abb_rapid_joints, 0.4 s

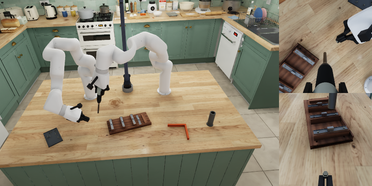R joints -24 16 3 133 54 71 -149, 449 -299 92, 0 83 -56, 100 0 0, 2. L joints 41 28 7 65 8 80 12, 468 -160 338, -5 -23 -97, -57 -79 22, 34. Camera 1444 44 1028, -80 4 -60, 7 100 -3
T_ROB_R: MoveAbsJ [-23.8,15.7,2.6,132.9,54.0,70.8,-148.9], vmax, fine, tool0;
T_ROB_R: g_MoveTo 1.9;
T_ROB_L: MoveAbsJ [41.4,27.7,7.2,64.6,7.8,80.0,11.7], vmax, fine, tool0;
T_ROB_L: g_MoveTo 34.1;

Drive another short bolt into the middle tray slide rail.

T_ROB_R: g_MoveTo 0.0;
T_ROB_L: MoveAbsJ [49.3,39.6,7.2,47.9,1.7,83.6,17.4], vmax, fine, tool0;
T_ROB_L: g_MoveTo 0.2;
